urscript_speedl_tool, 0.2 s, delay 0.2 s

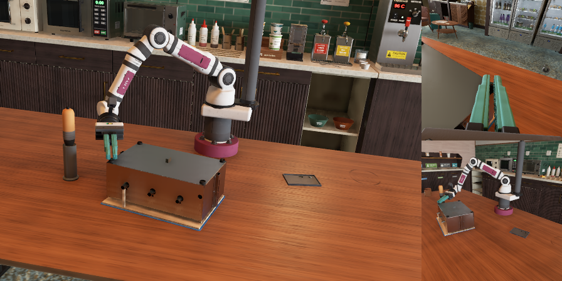R -240 459 1067, 26 24 -94, -96 -1 -27, 6. Camera 1355, 3 35 94, 100 -8 0

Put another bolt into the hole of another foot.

speedl(in_tool([0.000, 0.000, 0.000, 0.00, 0.02, 0.00]), a=5)
rq_move(185)
